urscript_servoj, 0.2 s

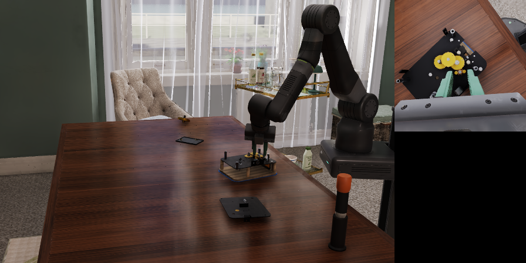R joints -38 45 97 -21 59 -28, 454 149 855, -5 -43 -90, -99 16 -2, 29. Torso joints 435. Base. Camera 583 1813 1403, 7 -96 -27, -100 -7 1
servoj([-0.6702, 0.7792, 1.6913, -0.3623, 1.0319, -0.4880])
rq_move(188)
set_torso([0.435])
set_base([0.000, 0.000, 0.0000])

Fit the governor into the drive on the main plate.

servoj([-0.6148, 0.6988, 1.7473, -0.2681, 0.8960, -0.6335])
rq_move(181)
